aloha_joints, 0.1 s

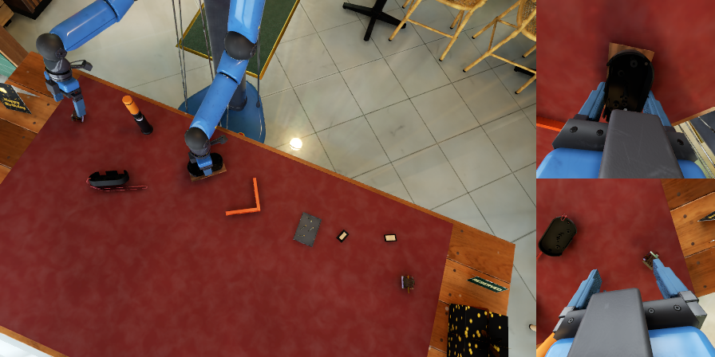R joints 13 0 97 0 -75 -1, 506 -312 178, 36 -8 -93, -21 -98 0, 94. L joints -5 12 60 0 -71 -42, 480 178 43, 1 0 -100, -74 -67 -1, 66. Torso joints 845. Base. Camera 801 484 1154, -31 -5 -95, -37 93 7
[-0.096, 0.201, 1.051, -0.003, -1.237, -0.735, 0.70, 0.227, -0.006, 1.693, 0.008, -1.304, -0.021, 1.00, 0.845, 0.000, 0.000, 0.000]

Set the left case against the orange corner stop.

[-0.096, 0.191, 1.090, -0.003, -1.266, -0.735, 0.60, 0.228, -0.007, 1.693, 0.008, -1.304, -0.021, 1.00, 0.845, 0.000, 0.000, 0.000]
